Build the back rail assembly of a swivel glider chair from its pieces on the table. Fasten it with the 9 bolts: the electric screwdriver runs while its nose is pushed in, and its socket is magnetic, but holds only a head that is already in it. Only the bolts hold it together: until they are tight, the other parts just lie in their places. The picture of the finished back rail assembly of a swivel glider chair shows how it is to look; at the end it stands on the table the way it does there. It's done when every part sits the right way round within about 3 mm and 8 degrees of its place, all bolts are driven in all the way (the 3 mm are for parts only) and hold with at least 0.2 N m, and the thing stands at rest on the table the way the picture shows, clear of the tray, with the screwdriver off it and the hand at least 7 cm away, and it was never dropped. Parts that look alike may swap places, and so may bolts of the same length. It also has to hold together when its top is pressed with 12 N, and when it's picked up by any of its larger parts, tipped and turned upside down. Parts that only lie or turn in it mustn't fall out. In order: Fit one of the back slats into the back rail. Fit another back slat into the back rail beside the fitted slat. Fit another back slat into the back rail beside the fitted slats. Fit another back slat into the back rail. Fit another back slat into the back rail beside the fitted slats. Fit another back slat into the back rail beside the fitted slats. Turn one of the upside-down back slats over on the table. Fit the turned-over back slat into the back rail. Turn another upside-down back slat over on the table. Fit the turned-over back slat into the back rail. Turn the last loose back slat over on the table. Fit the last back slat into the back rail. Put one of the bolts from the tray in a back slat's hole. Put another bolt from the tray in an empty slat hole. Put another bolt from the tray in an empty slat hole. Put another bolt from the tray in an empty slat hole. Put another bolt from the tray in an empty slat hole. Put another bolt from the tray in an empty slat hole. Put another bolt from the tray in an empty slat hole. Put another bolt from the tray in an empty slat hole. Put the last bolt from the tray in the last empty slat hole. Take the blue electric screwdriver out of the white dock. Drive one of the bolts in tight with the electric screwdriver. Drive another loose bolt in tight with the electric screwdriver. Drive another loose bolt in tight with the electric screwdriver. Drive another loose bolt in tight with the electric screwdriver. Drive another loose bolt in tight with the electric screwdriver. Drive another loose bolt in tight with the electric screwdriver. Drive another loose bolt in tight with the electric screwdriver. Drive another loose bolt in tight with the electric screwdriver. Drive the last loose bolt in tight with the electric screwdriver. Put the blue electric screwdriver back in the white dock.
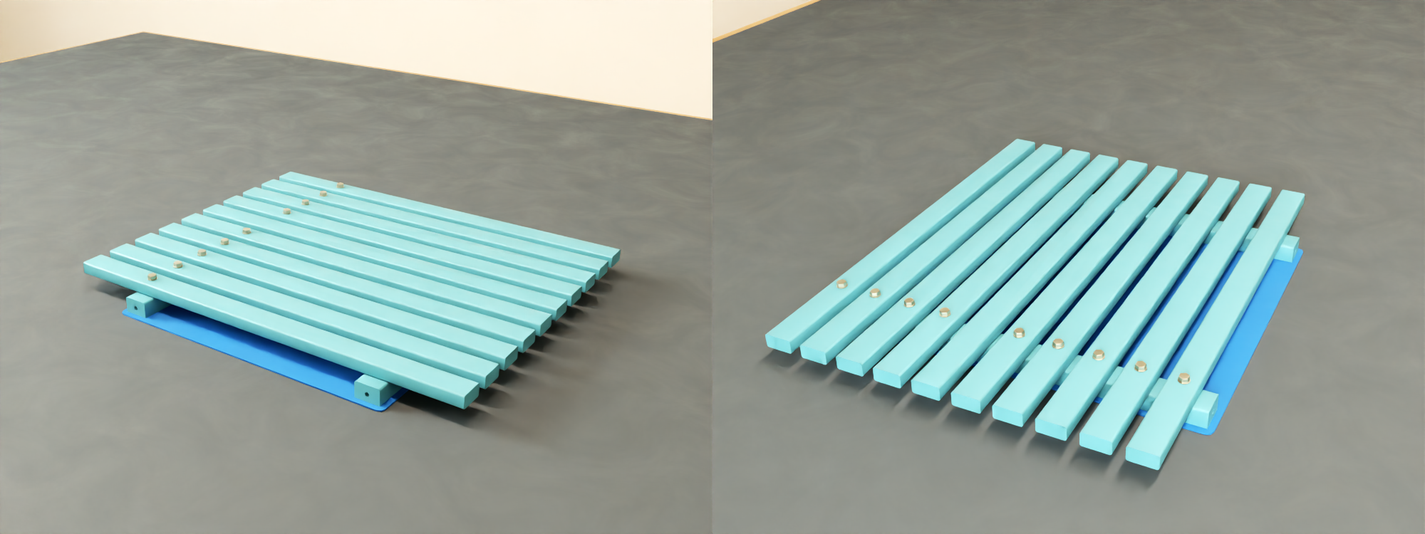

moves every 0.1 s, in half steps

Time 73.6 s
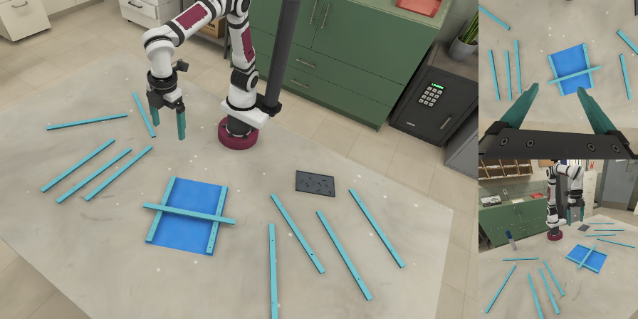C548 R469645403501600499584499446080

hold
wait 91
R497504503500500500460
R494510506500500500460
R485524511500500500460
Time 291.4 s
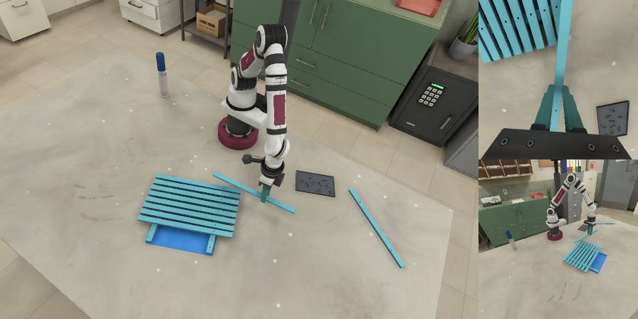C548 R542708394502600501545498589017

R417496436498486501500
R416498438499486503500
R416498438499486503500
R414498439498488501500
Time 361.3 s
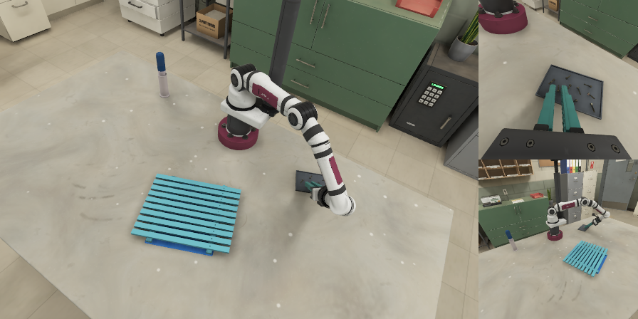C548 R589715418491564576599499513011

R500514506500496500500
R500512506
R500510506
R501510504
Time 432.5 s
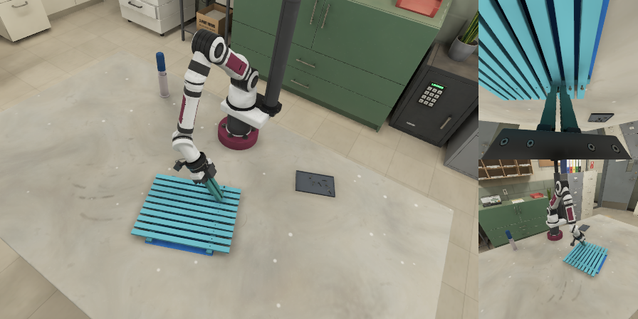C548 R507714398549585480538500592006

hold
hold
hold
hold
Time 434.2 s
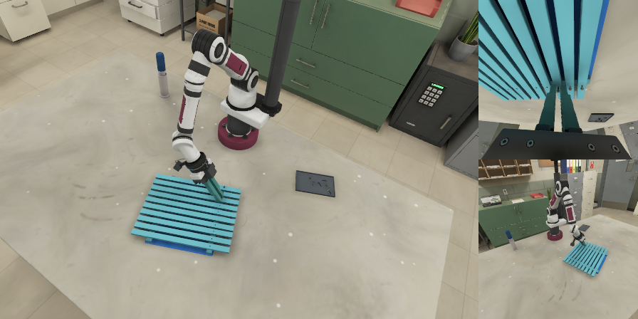C548 R507714398549585480538500592016

hold
hold
hold
hold
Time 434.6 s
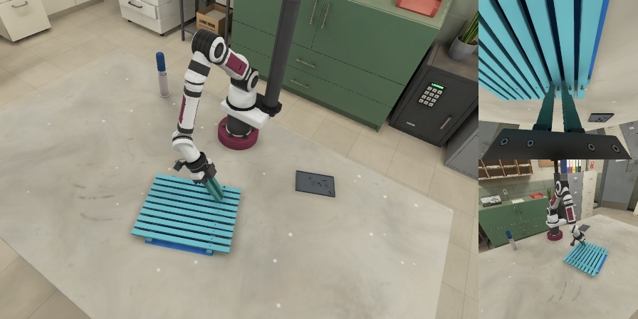C548 R507714398549585480538500592013

hold
hold
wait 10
R500490500
R501476502
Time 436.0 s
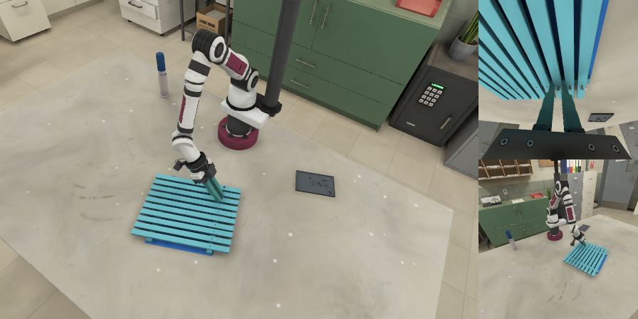C548 R507713398549585480538500592013

R504470501501498502500
R511472501501492504500
R530482501504478511500
R549494501506462519500
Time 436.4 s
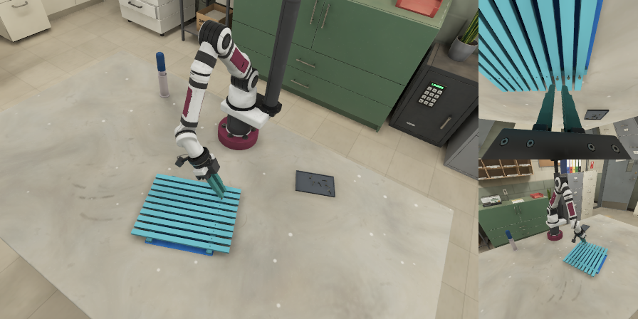C548 R510708399546588485531500595013

R566500504506448527500
R580502506504438534503
R584504507499434536500
R587506508494432535500
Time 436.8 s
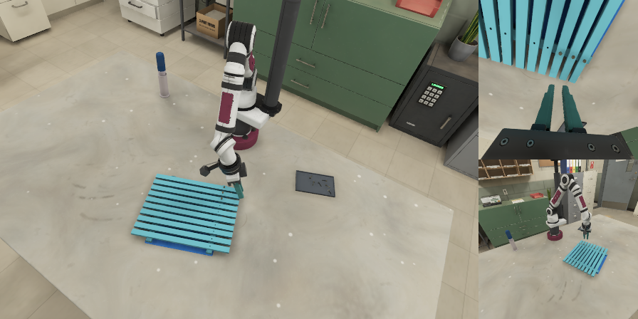C548 R526708400525597504487500599016

R588504508490432535495
R590502505486432534500
R590502505480432531500
R593502509477432526500
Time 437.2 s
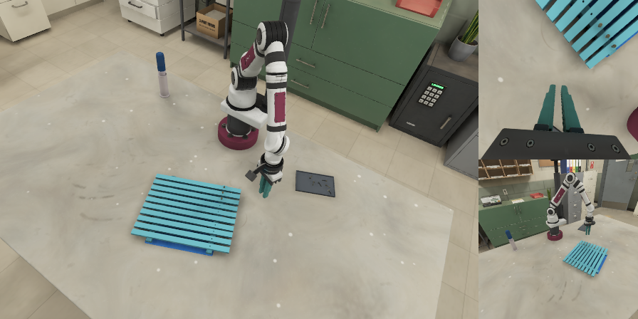C548 R544709401496600499440499580011

R592502511474434523500
R588502514472436519500
R582502514473442515500
R578502515476448510500
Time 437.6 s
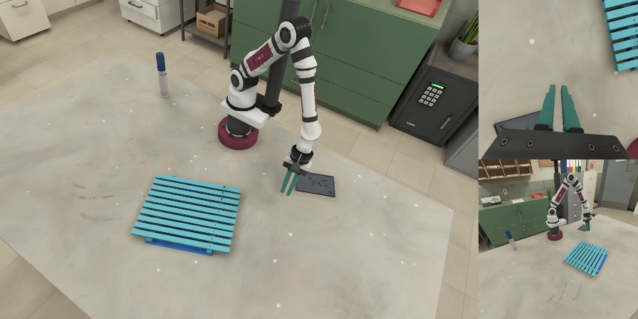C548 R563709403486595474410499544011

R572500515477452507500
R570498516477454505500
R570500516476456503500
R572500517477456501500
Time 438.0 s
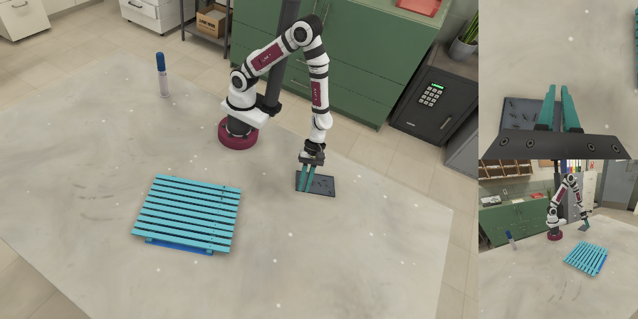C548 R579709406493588453401498511011

R576498520476456497500
R579498523475454495500
R579500525475454495500
R575502527477456493500
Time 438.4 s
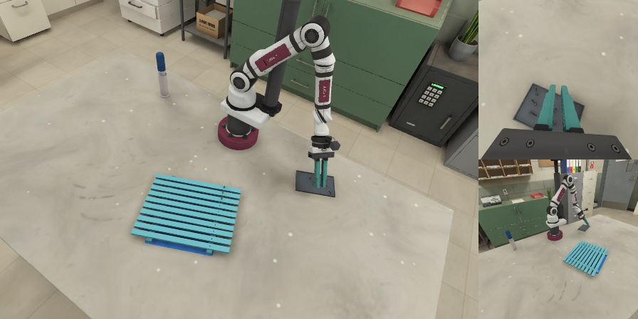C548 R595709410513578439402499478011

R562506524481464491500
R544512520487474493500
R524522511494484495500
R509530501
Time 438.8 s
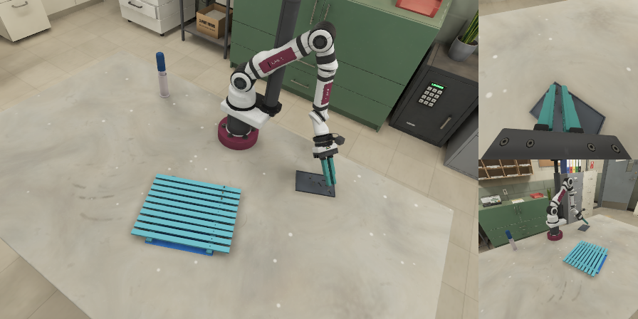C548 R606712415529571435409499459011

R501524497
hold
hold
hold
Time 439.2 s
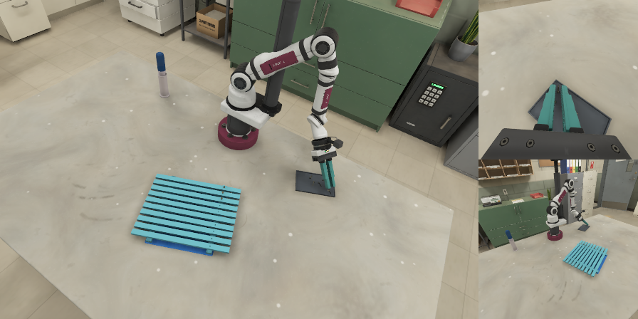C548 R606715414529571435409500458011

hold
R500500500
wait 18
R502506499
R501516497
R501518497
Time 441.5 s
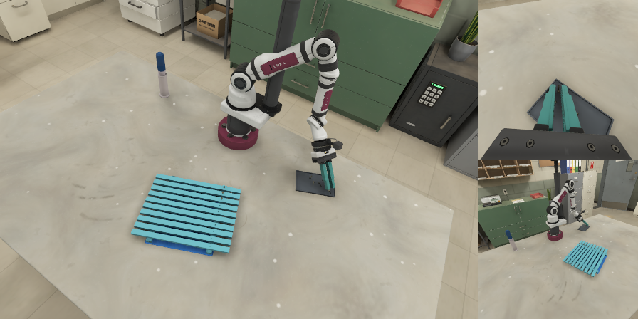C548 R606717414529571435409500458011

R501514497
R501510497
R501508497
R499506498
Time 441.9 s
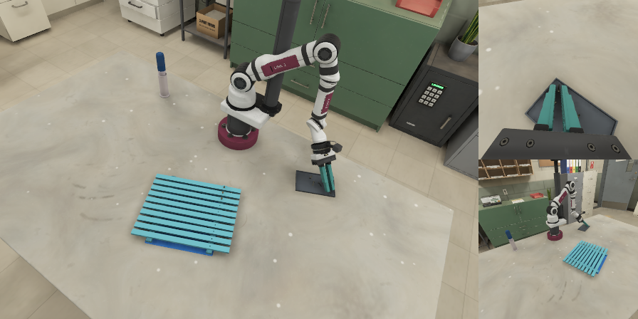C548 R606719413529570435409500458011

R499506498
hold
R500504500500500500489
hold
hold
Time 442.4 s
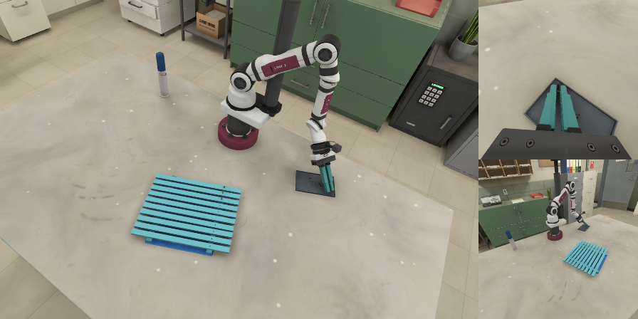C548 R606719413529570435409500459007

hold
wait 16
R500502500
R500490500
R500476500
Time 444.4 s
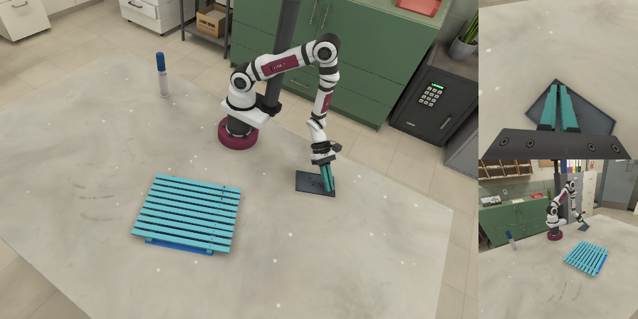C548 R606718413529570435409500458006

R493462498503504501500
R483454493503508503500
R464468486510518505500
R443486480517530507500
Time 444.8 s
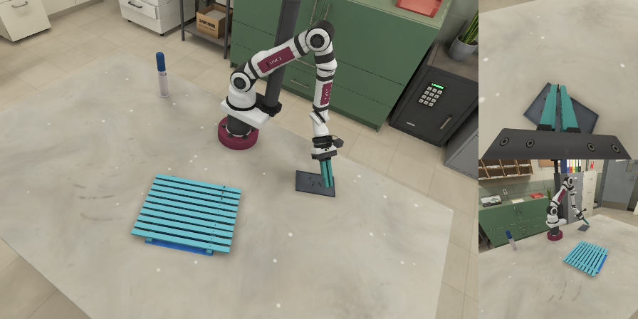C548 R600710411522575437406500467006

R424494478521538508500
R412496475525542507500
R418498478526542504500
R428500483526540504500
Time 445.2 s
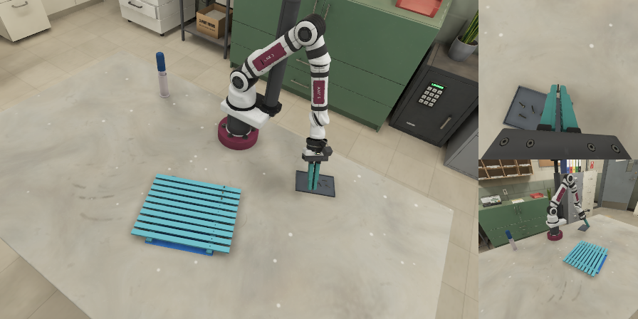C548 R583709407502586449400500496006

R434500485524538503500
R437500486521538500500
R438500488523536499500
R440500490522536497500
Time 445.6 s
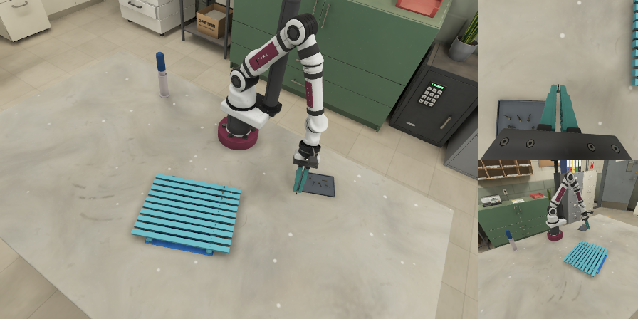C548 R570709405492594466403500523006

R438498488523538495500
R433498487525542492500
R429498489526546490500
R423498489529552485500
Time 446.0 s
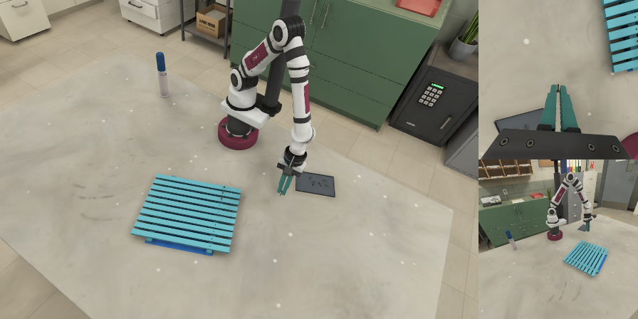C548 R555708403492599487415500553006

R416498487531558480500
R414498485530562476500
R412496486526564471500
R411496484523564467500
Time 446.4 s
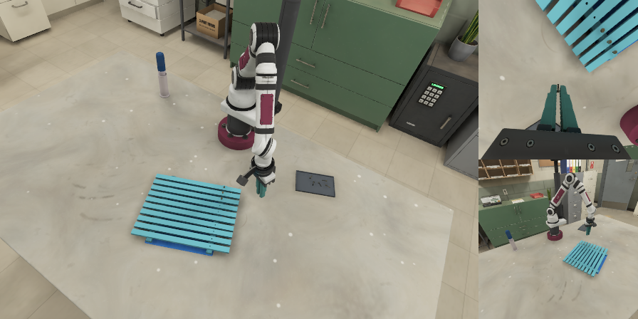C548 R537707399514599508448501586006

R410494482518564465500
R412492480514564464500
R410492480511564463500
R409496483507562462500
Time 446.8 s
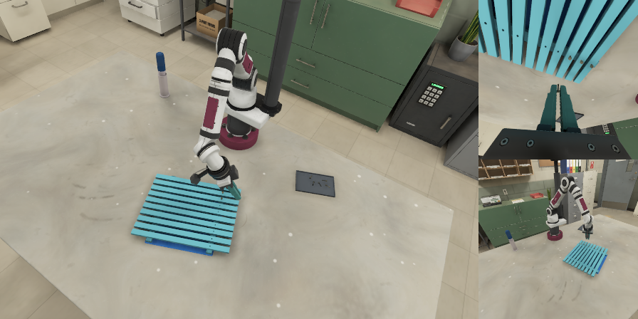C548 R519705395545589503493500600006

R419500483502552468500
R435502487499542475500
R455514491499528484500
R475526495500514492500
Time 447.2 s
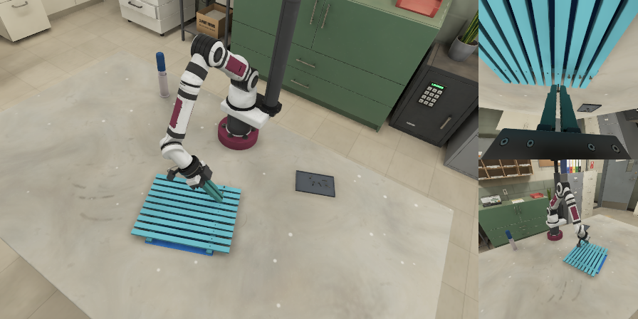C548 R506707392559580488520499598006

R489526499499506498500
R498520501
R501512502
hold
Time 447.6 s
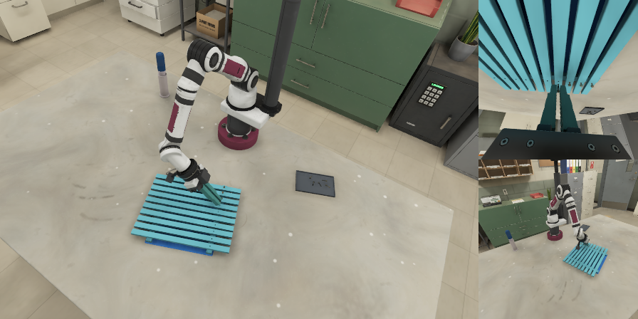C548 R506711392559580487522500598006

hold
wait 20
R500502500
R500508500
R500510500
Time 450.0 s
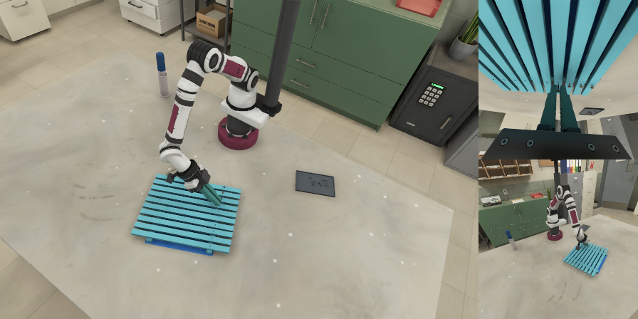C548 R506712392559580487522500598006

R500508500
hold
R500502500
hold
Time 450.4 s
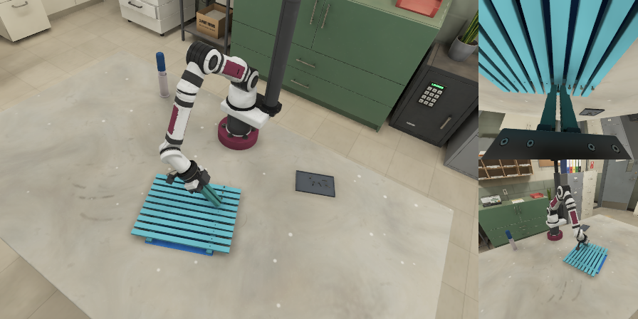C548 R506713392559580487522500598006

R499502498
hold
R500502500
hold
R501500502
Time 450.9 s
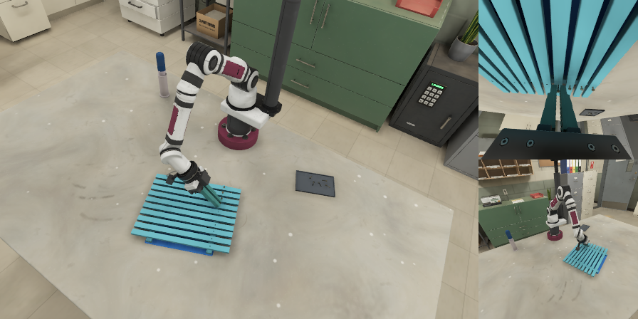C548 R506713392559580487522500598006

hold
R498500501
R499502498
hold
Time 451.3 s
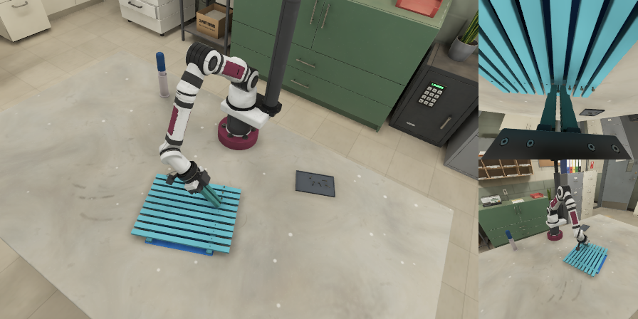C548 R506713392559580487522500598006

hold
R500502500
R500504500
R500504500
hold
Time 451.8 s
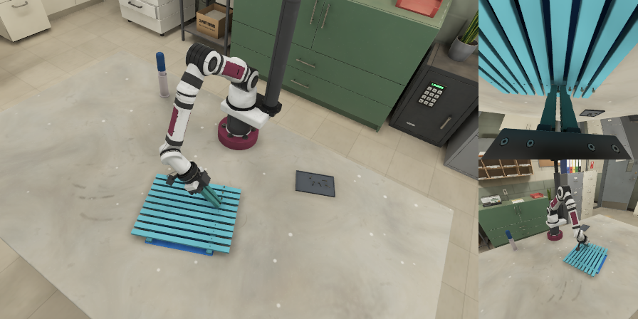C548 R506714392559580487522500598006

R501502502
hold
hold
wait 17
R500500500500500500515
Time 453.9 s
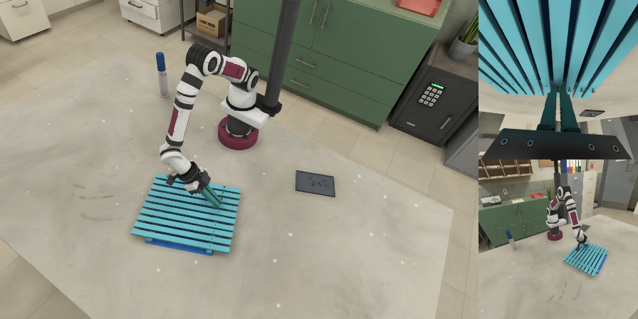C548 R506714392559580487522500598006

R500500500500500500507
hold
hold
hold
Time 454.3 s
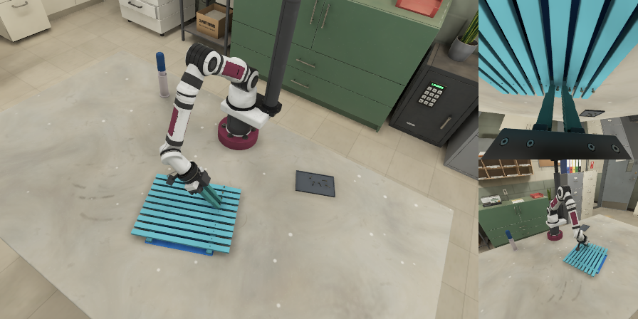C548 R506714392559580487522500598013

hold
hold
hold
hold
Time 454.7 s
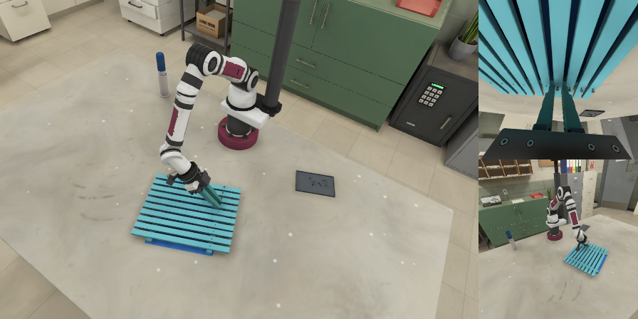C548 R506714392559580487522500598013

hold
hold
hold
hold
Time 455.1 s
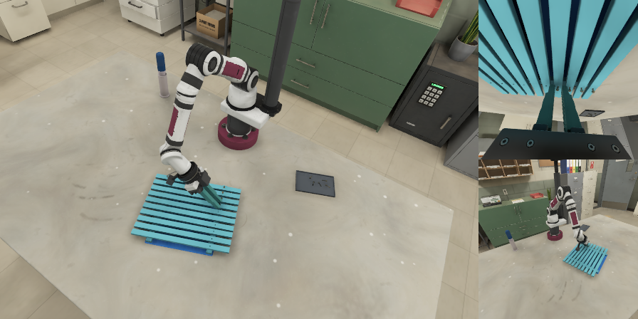C548 R506714392559580487522500598013

hold
hold
hold
hold
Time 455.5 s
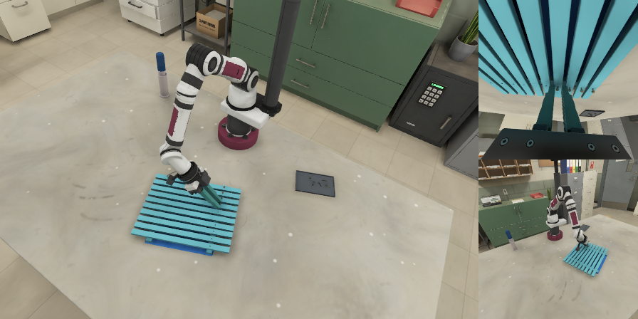C548 R506714392559580487522500598013

hold
hold
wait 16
R500492500
R500480500
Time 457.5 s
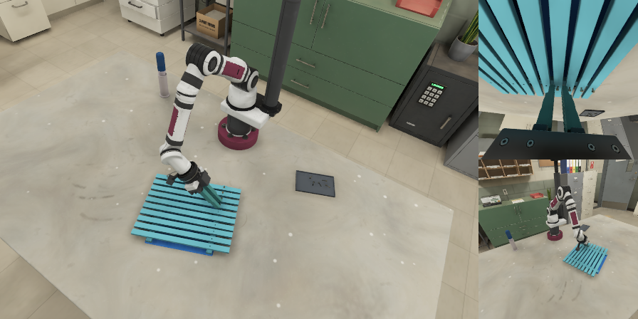C548 R506714392559580487522500598013

R502474499501498502500
R507472502501494504500
R523478505503484510500
R544490507503470518500
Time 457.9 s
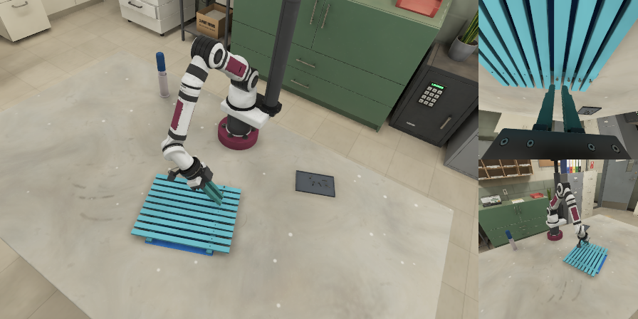C548 R508708393556582491516500599013

R566498509502458527500
R581502510498446534500
R590504514495438537503
R591502517491436537500
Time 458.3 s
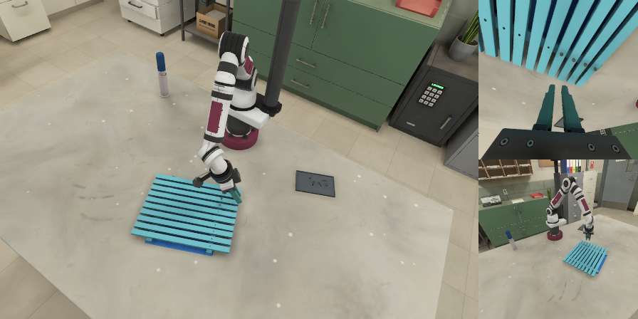C548 R524708395534594508478500598015

R591500522486436536496
R591500524482436535500
R591500524477436533500
R588500525473434527500
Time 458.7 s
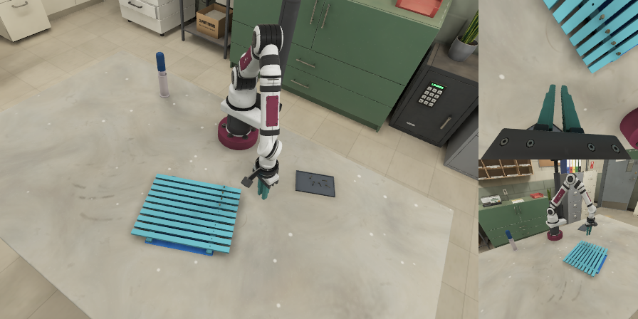C548 R543709400503600504435499576011

R584500526472436524500
R580500527471442520500
R574502527473448515500
R564502524476456510500
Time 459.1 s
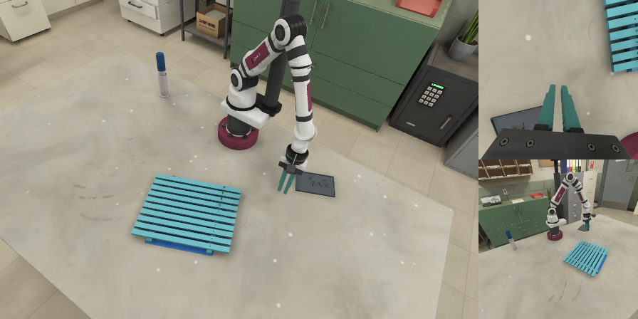C548 R560709405489597480409498541011

R555502522478462505500
R550502520480464502500
R545502517482468502500
R541502518482470502500
